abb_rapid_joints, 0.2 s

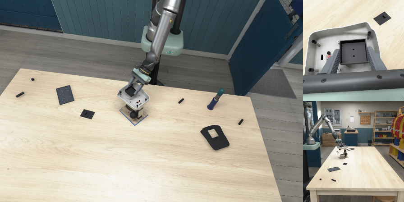R joints -20 34 -24 122 -115 17 -25, 582 -105 976, 53 -45 -72, -65 -76 0, 56. Torso joints 588. Base. Camera 1216 -13 1788, -57 3 -82, -8 99 9
MoveAbsJ [-20.0,33.9,-24.5,122.3,-115.2,17.2,-24.6], vmax, fine, tool0;
g_MoveTo 55.6;
Set_torso [588.0];
Set_base [0.0,0.0,0.0];

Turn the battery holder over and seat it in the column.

MoveAbsJ [-18.8,34.5,-23.2,122.2,-117.0,17.9,-22.9], vmax, fine, tool0;
g_MoveTo 45.6;
